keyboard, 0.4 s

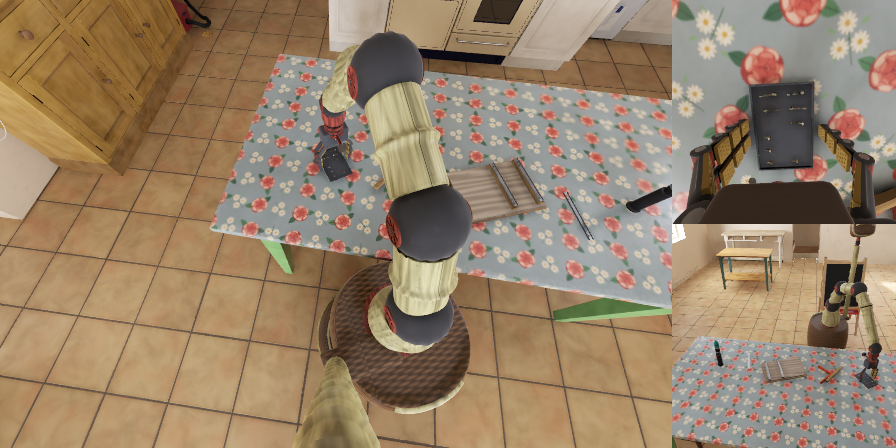R -6 842 646, 0 100 1, 92 0 40, 107. Base. Camera 1622, 0 92 40, 100 0 0

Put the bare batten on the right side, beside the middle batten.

> r21
